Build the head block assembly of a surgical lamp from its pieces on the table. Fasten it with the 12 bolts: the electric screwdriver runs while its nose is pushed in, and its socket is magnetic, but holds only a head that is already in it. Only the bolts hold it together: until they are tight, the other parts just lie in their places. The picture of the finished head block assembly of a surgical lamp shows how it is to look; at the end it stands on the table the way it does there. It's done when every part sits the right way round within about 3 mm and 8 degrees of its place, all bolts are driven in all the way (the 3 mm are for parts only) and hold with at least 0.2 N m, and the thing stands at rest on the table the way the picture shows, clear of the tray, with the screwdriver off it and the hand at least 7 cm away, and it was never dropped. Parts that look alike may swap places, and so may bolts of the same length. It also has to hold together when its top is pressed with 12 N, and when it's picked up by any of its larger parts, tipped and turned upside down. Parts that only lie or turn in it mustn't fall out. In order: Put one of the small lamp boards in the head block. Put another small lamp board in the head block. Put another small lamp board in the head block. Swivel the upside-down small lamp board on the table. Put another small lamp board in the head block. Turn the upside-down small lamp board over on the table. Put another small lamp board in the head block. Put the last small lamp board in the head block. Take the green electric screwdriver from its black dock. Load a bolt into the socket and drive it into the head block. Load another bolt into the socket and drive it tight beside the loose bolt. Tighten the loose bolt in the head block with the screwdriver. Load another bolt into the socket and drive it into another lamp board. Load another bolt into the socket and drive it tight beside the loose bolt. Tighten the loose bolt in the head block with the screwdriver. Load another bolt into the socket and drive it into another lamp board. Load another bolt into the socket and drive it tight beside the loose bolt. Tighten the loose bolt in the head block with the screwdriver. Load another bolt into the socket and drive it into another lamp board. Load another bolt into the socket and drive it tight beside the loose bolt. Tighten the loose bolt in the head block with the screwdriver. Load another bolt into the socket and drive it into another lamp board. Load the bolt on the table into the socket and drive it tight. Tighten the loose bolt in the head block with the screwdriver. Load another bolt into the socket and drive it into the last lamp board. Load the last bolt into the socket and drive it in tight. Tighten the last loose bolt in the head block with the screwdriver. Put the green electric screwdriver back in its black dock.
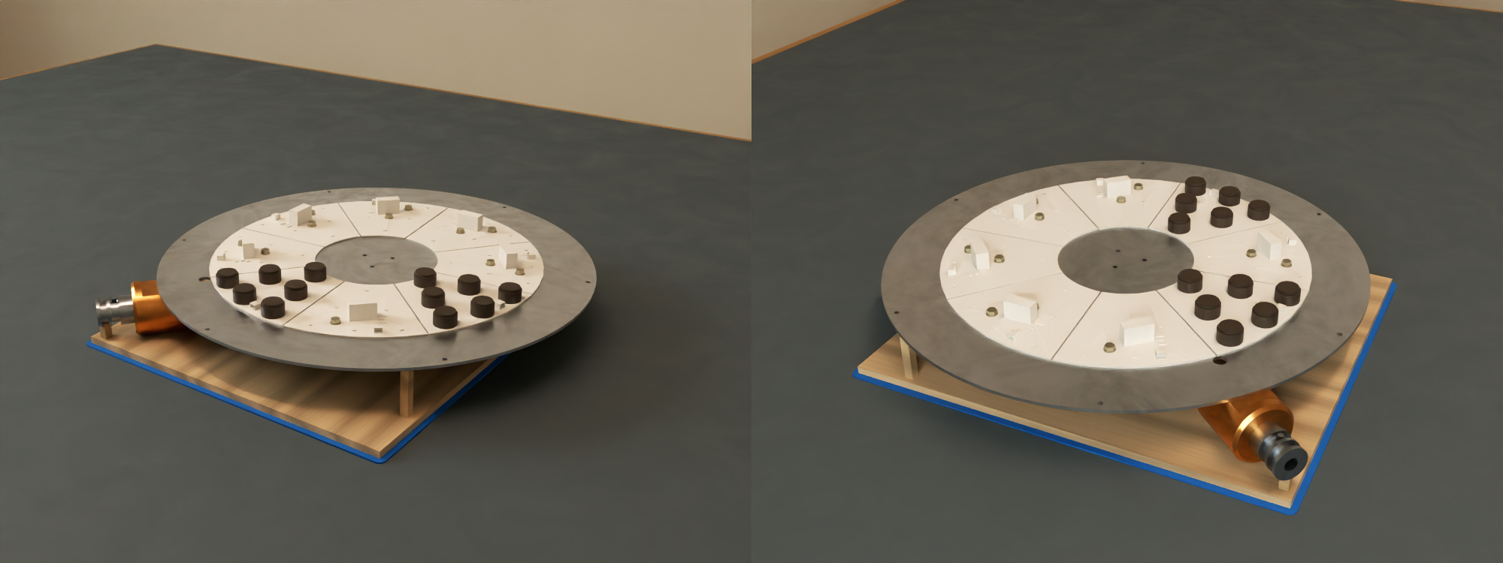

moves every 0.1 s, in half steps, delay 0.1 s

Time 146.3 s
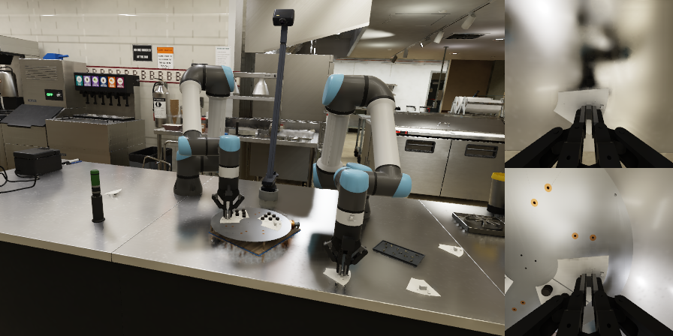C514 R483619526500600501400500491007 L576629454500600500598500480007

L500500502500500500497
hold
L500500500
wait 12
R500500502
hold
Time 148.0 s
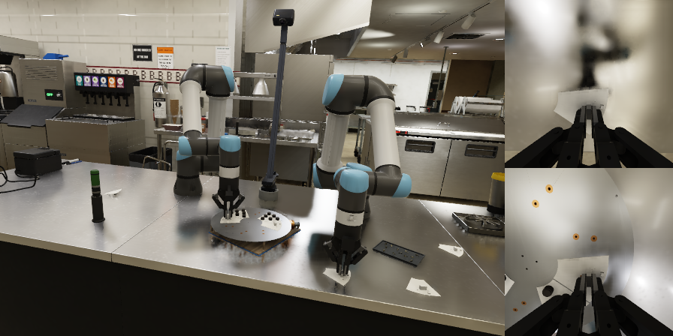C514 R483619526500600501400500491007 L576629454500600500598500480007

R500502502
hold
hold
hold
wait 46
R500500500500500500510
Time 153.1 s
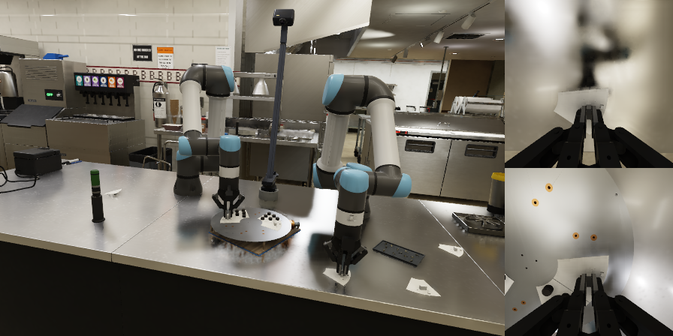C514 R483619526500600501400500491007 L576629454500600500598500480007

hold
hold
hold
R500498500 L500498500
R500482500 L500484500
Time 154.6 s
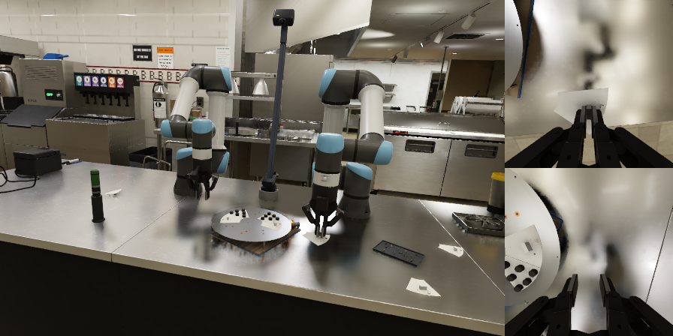C514 R450607544501600500403501524037 L555605471500600499593499463007

R407504549502528502505 L427496564502518500500
R409502550502528502500 L427496562500518500500
R409500552502526502506 L427494562500518500500
R406500553502526502500 L427494564502518500500
R406502555502528502505 L427498564502520502500
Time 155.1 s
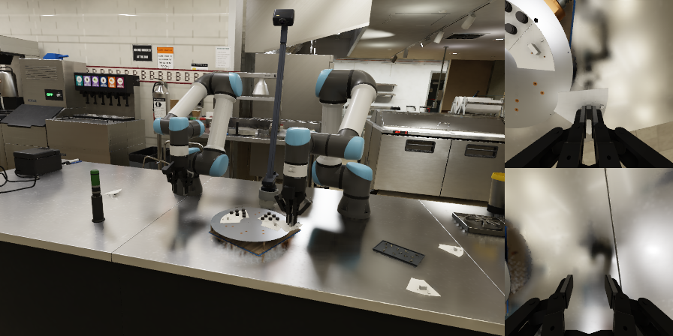C514 R425607557501600500412501547047 L535604488501600499585499448007

R402500554502528502500 L427504564500520502500
R402500552502528502505 L432510559500518502500
R407502549502528502500 L450528542502512500500
R409502550502526502504 L470542524502506500500
R406502553502526500500 L487544512
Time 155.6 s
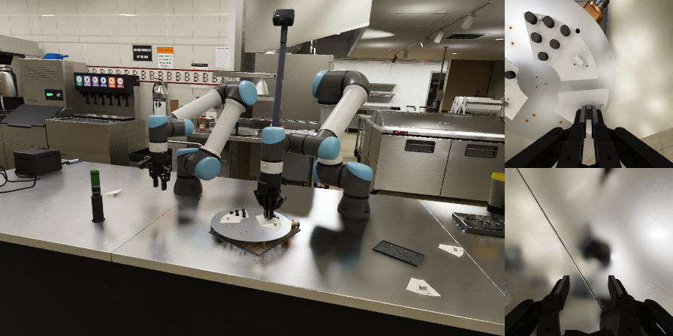C514 R400607571501600499427501568060 L520609501501600500577499437007

R408502554502528500506 L497530503500502502500
R406502555503528503500 L502522500
R406504555503526503504 L502514498
R406504553502526502500
R409504552502528500505 L500502500
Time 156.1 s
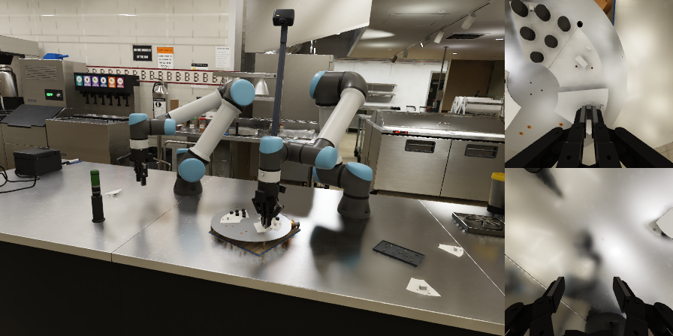C514 R374608586501600499447501585069 L519615502500600499577500436007

R411504552502528500500
R408506554502526502505
R408504554502526502500
R408502554502526502505
R406504553502528502500
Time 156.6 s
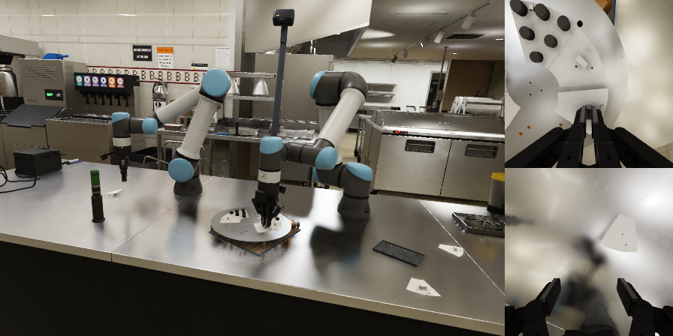C514 R352609598501600500467501594084 L519615502500600499577500436007

R410510548502526502500
R433530534502518502500
R458548522500512502500
R482548508500506502500
R493538503
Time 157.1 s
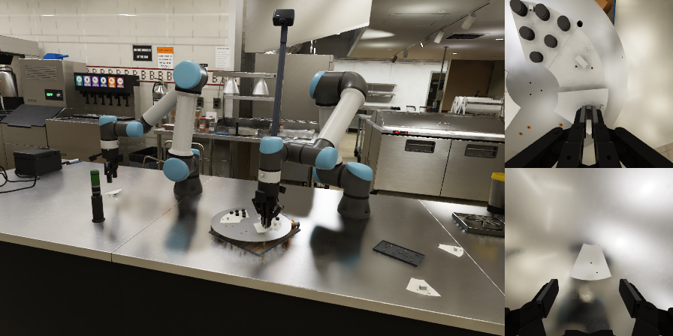C514 R335616608501600499485501599084 L519615502500600499577500436007

R500524500
R500516500
hold
R500502500
R500500500
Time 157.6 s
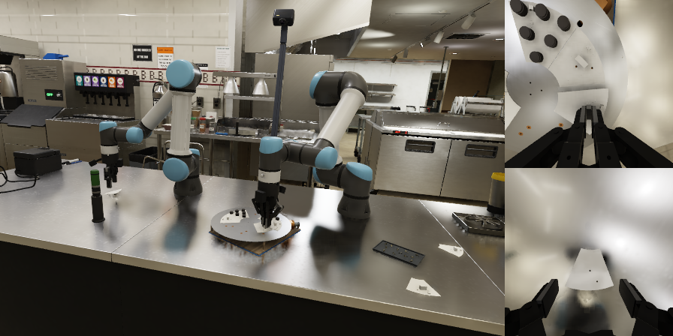C514 R334621608500600500485500599084 L519615502500600499577499436007

hold
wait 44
R500504500
R500514502500502500500 L500506498
R502524502 L502514498502500500500
R502530502500502500500 L502516500
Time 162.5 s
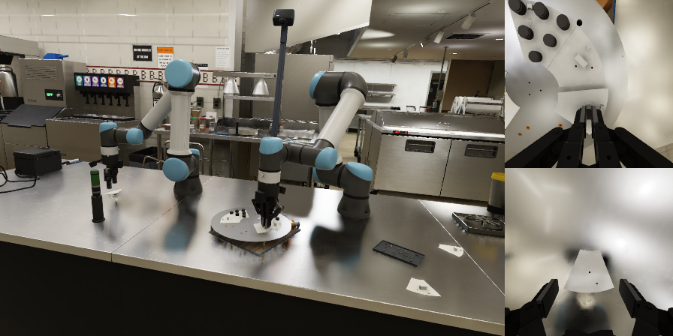C514 R334624608501600500486500599084 L520616501500600500577500436007

R500528502 L502514500
R498526502 L500512500
R498522500 L500510500
R502518500 L500504502
R502512500500500500489 L499504504
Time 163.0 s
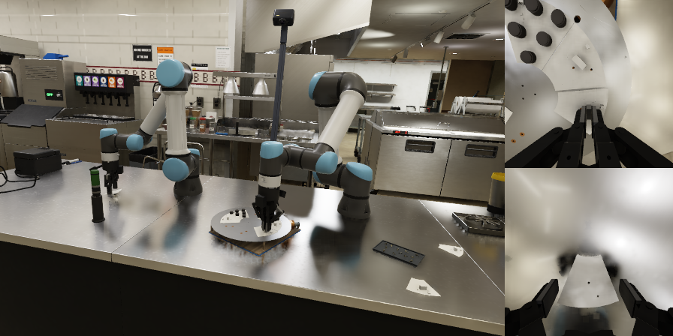C514 R334630608500600500486500599084 L520619501500600500577500436007

hold
L499502504
L499502504
hold
L500502502
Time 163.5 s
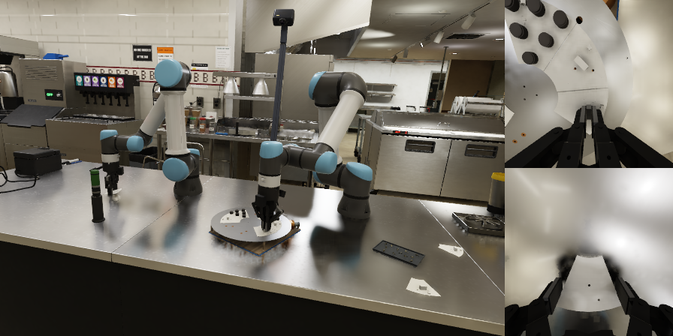C514 R334631608500600500486500599075 L519619502500600500577500436007

hold
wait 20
L500502500500500500510
hold
L500500500
hold
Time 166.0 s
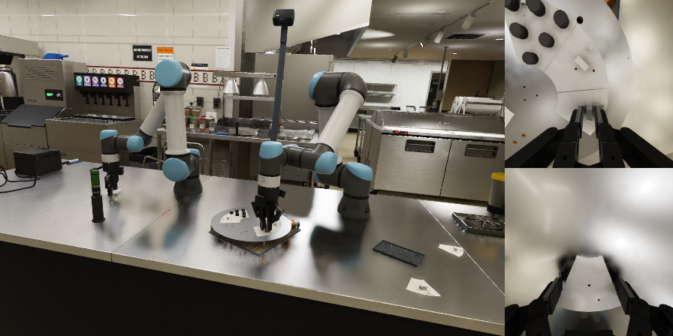C514 R334631608500600500486500599075 L519619502500600500577500436017

R500500500500504500500 L500494500
R500498500500514500500 L500478500
R500496500500528500500 L505460497500502500500
R500496498500544500500 L519444490500506500500
R500500498500554500500 L540444478500508500500
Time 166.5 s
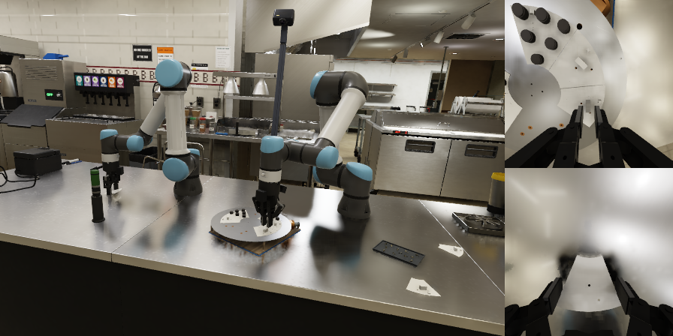C514 R334631608500600500502500600075 L520613502500600500576500435017

R500500498500560500500 L563466465500514500500
R500500498500562500500 L581492456502518498500
R498500498500564500500 L588502452500518498500
R498502500500562500500 L586502451500518500500
R498500500500562500500 L588504452500518500500
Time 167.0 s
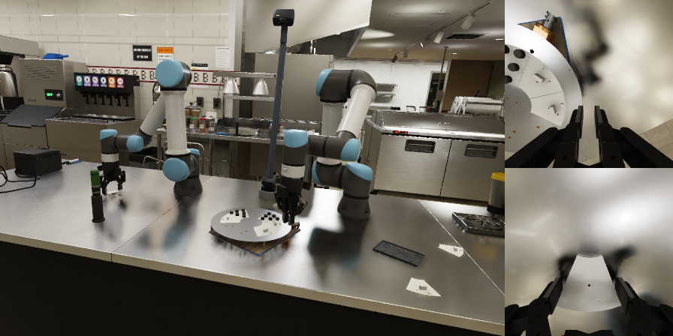C514 R334631608500600500562500579075 L542607490499600500565501424017

R498498500500562500500 L588504452498518498500
R498498498500562500500 L584506451498518498500
R498500498500562500500 L587506449500520498500
R498502500500554500500 L587502449500520498500
R500502500500544500500 L591500450498518498500
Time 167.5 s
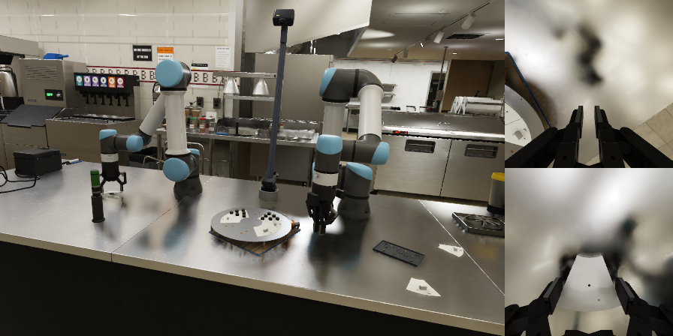C514 R334631607500600500595500533075 L566608476500600501550501413017

R500500500500532500500 L588502452498518498500
R500500500502520500500 L586502453498518498500
R500502500502512500500 L584502453500518500500
R500504500500506500510 L584502455500520500500
R500502500 L586502455498520498500
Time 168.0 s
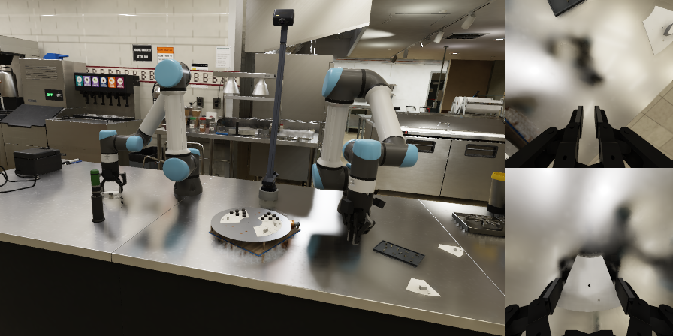C514 R334631607500600500599500514075 L590609464499600501533501406017

L584502453498518498500
R500500500500500500500 L582504453500518498500
R500494500 L584506453500518500500
R500482500 L586504451498518500500
R500470500 L589508450498518498500
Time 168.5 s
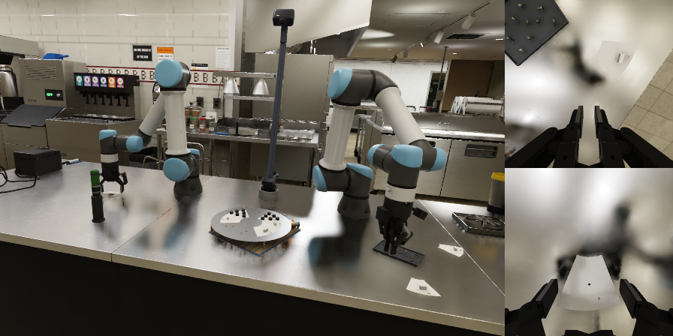C514 R334631607500600500599500514085 L612609452500600501518501402017

R500462498 L584512451498518498500
R500460500 L579524456498516500500
R500468500 L553540473498512500500
R502480500 L528548486500508498500
R500488500 L507540495
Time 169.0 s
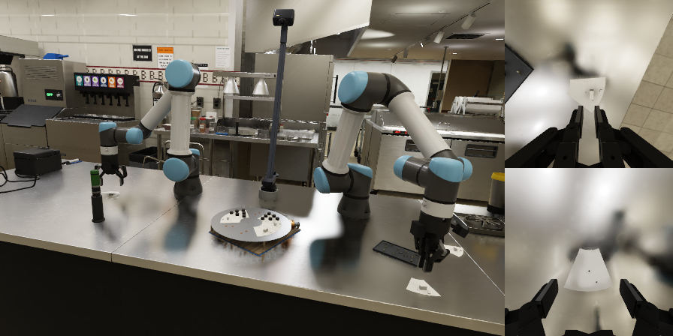C514 R334621607500600500599500514085 L630616442500600500503500400017

R500492500 L500528500
L500518500
L500510500
L500504500
hold
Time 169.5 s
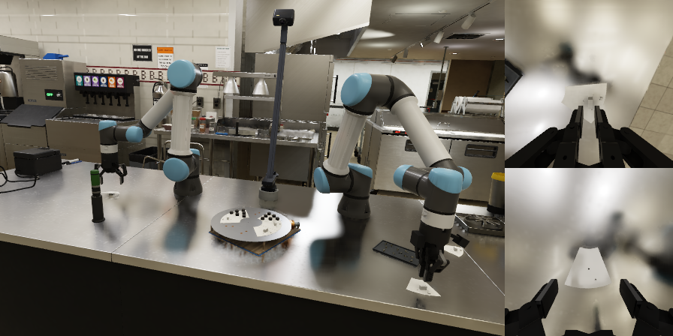C514 R334620607500600500599500514085 L631622442501600500503500400017

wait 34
R500496500500498500497 L500502500
R501482496504490501500 L500512498
R502474492510476500486 L500522498
R503476486516456500500 L500526498
R506484481523440497474 L500522498
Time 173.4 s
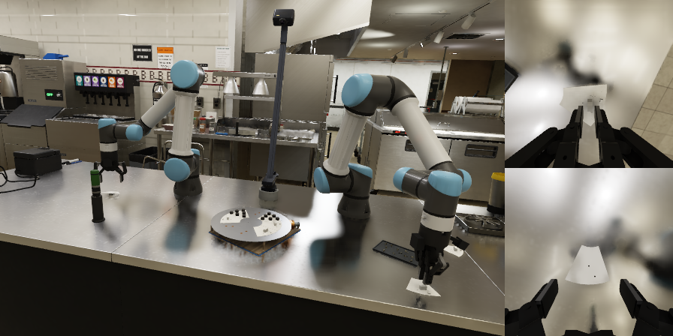C514 R334616606500600505596499527083 L631625441501600501503501400017

R505488477528432494500 L500518500
R505492477531428490487 L500514500498498500496
R505494477532428486500
R505494477533428483490 L500502500500500500490
R505492477531432478500
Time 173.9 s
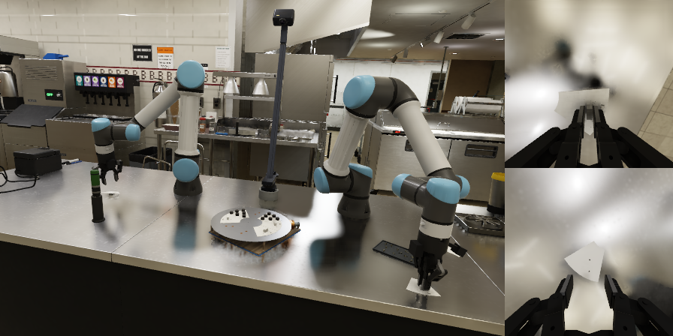C514 R336614601496596528565481574046 L631629441501600500504500400013

R503492476530434474489
R503498476533434470500
R503508478531440472496 L500500500500500500497
R503532486524458477500
R501548496514476485500
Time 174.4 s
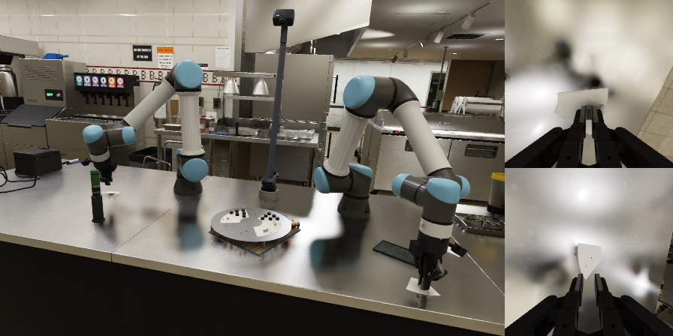C514 R337614594493584554498446584018 L631629441501600500503500400007

R500546502506488493500
R500532502
R500520502
R500512500
hold
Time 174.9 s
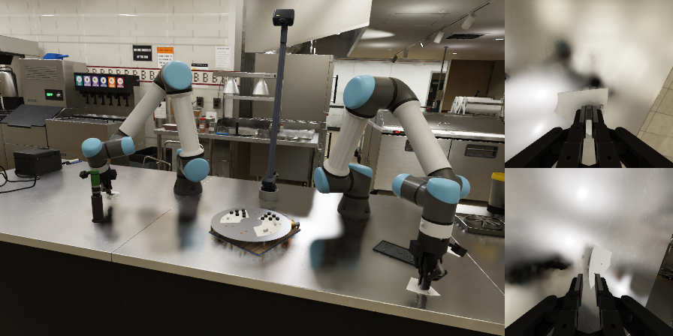C514 R337623594493582557489443581018 L631629441501600500503500400007

hold
hold
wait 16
R499502504 L500494500
R499508512 L500478500
R500514518 L496456501
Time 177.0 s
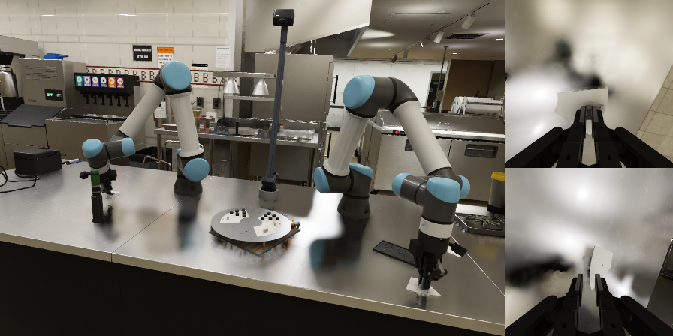C514 R337624595492582557489443581018 L631627441501600500503500400007

R498516520 L484436507
R498514518 L466430515
R499510514 L441444526
R497508512 L420468536502498500500
R497508512 L409482541
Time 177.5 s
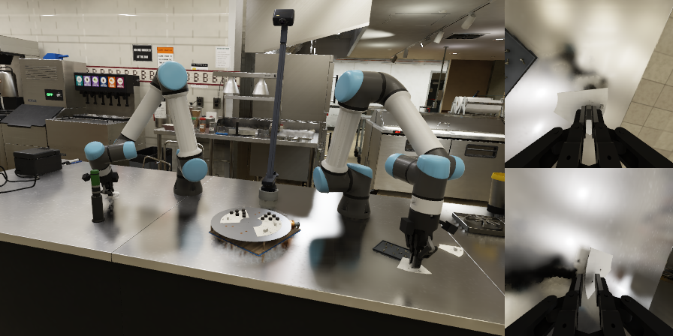C514 R336628600493582557489443581018 L619612447501600500504500400007

R500506508 L411492544
R499502504 L407496543
R500502500500500500497 L403494540500498502500
R500504498500500500507 L403490540
R502500498500500500497 L407488539
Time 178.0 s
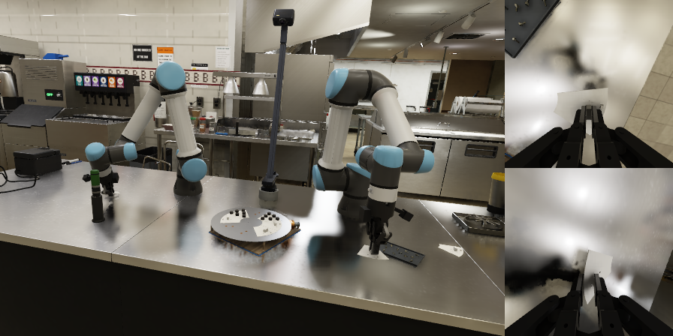C514 R336629601492582557489443581015 L596610457501600499505499400007

R502490502 L407490541
R499480506500500500495 L409494543502498500500
R497470512 L409494543
R497468516500500500497 L409492541
R496468518 L407492543
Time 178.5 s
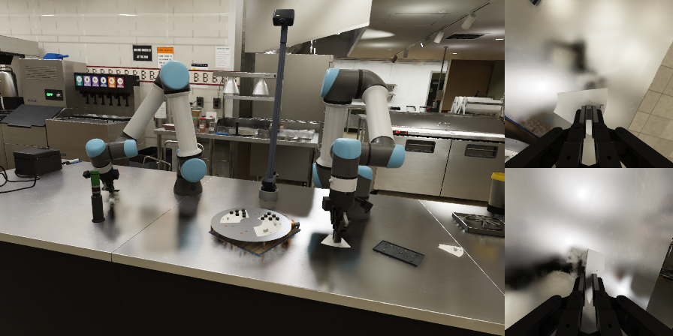C514 R336623603492582557489443581005 L568608469501600500506500400007

R496472520 L407494541500498502500
R498478520 L409496539
R498486518 L407496539
R500494510 L406496539
R500492502500500500495 L401494542502498500500
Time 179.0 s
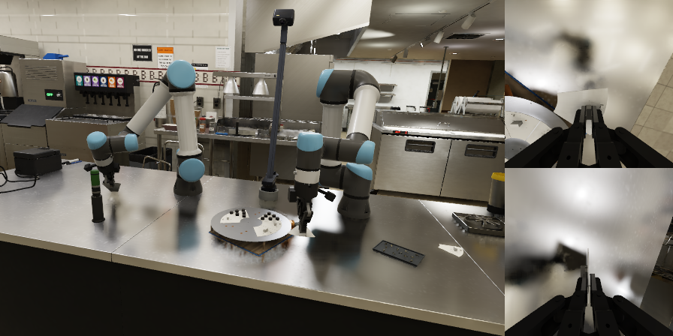C514 R335618607492582556489443581004 L545607479501600499507499400007

R500476498500498498500 L404494544
R500502500500500500500 L518502492500500500500
hold
hold
R501510506
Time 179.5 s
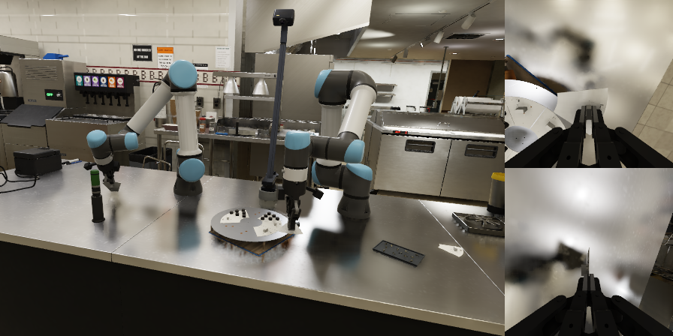C514 R335617607492582556489443582001 L539606482501600500508500400007

L500500498
L500500500
R502504502
hold
L498500500
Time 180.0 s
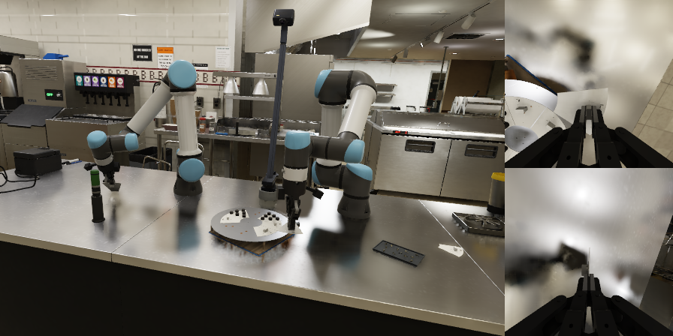C514 R335617607492582556489443582000 L539606481501600500508500400007

L491500504
L477498511500500502500
L448498523
L421496534
L409494541
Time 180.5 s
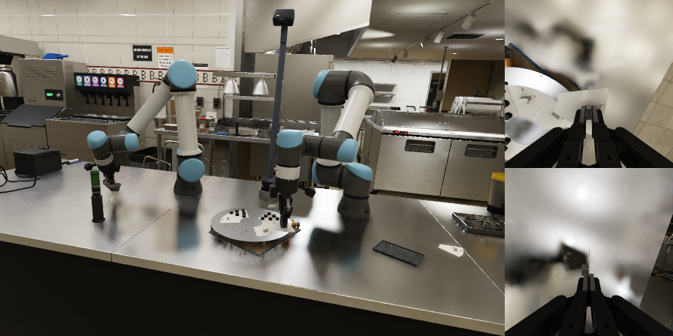C514 R335617607492582556489443581000 L528606486501600499508499400007

L407492543500498500500
L409496541
L411504540
L432524530
L459542520
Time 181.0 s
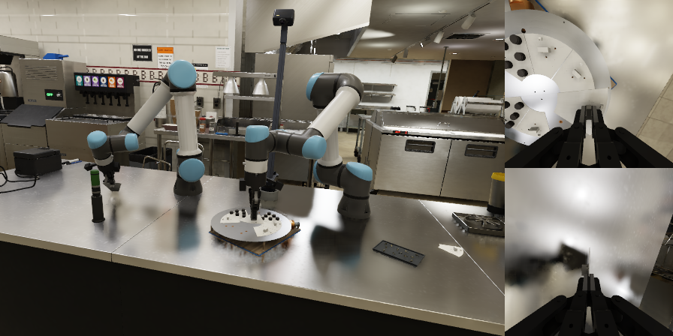C514 R335617607492582556489443581000 L506606496501600499508499400007

L479542510
L493532503
L500522500
L500514500
L500508500
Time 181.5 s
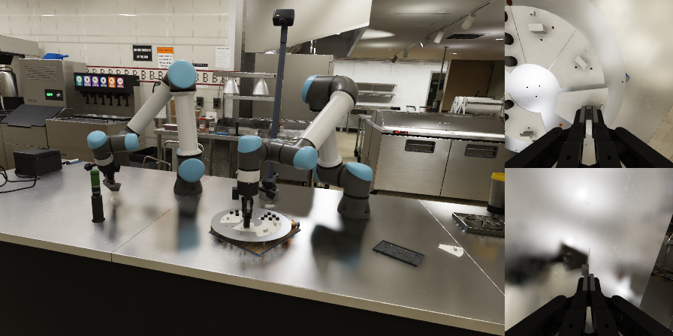C514 R335617607492582556489443582000 L502615498501600499508499400007

hold
hold
hold
hold
hold
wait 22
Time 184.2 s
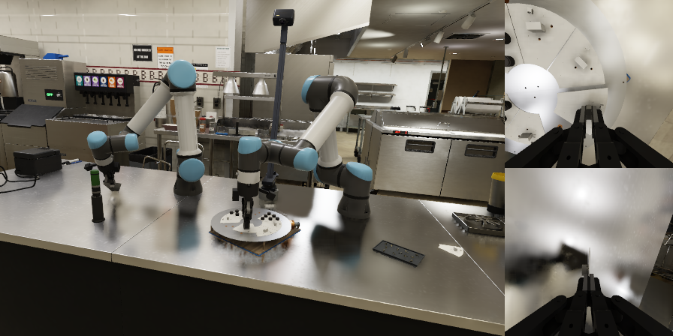C514 R335617607492582556489443581000 L502615498501600499508499400007

hold
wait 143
R500498500
R500486500498500500500
R500470502495498497500 L500500500498504500500
R499466504480496487500
